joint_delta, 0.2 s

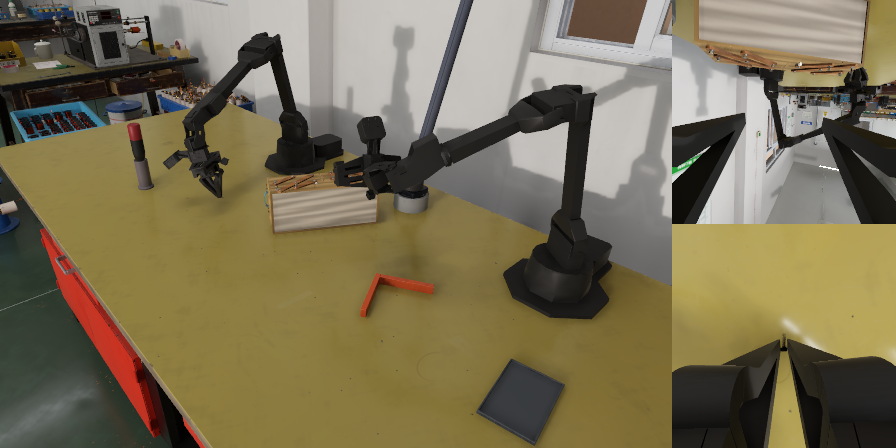R joints 12 17 103 16 64 49, 435 -341 53, -10 23 -97, 71 70 9, 6. L joints 38 10 107 83 65 -112, 299 51 223, -29 -91 -28, 95 -31 0, 66. Camera 1002 781 664, -58 -64 -50, -74 67 1

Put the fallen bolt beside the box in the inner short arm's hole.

R503460513543513388494
